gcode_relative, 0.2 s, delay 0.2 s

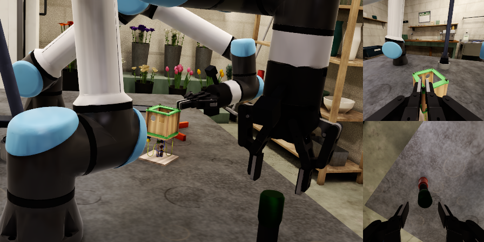R 370 -684 231, 0 0 -100, -64 77 0, 59. L 445 -21 164, -92 -35 -14, -36 93 -1, 6. Camera 67 -1169 439, 30 92 -26, 95 -28 10

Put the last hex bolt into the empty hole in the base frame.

T2 G91 G1 X0.2 Y0.2 Z0.6 A-0.1 B0.2 C0.0 S21.1
